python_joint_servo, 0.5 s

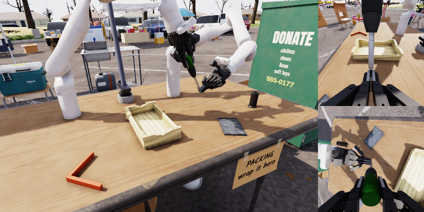R joints 72 39 49 66 -51 74 -11, 419 210 309, 0 43 -91, 24 -88 -41, 33. L joints -71 64 -63 108 -4 55 110, 419 303 163, 0 -87 -49, -100 -1 1, 2. Camera 1073 -218 460, -83 35 -43, 41 91 -4
right.servo_j([1.265, 0.674, 0.849, 1.159, -0.886, 1.299, -0.196])
right.gripper.move(0.033)
left.servo_j([-1.236, 1.114, -1.091, 1.889, -0.075, 0.957, 1.918])
left.gripper.move(0.002)

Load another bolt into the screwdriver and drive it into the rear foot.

right.servo_j([1.284, 0.690, 0.904, 1.156, -0.928, 1.325, -0.417])
right.gripper.move(0.000)
left.servo_j([-1.236, 1.115, -1.091, 1.889, -0.076, 0.957, 1.918])
left.gripper.move(0.000)
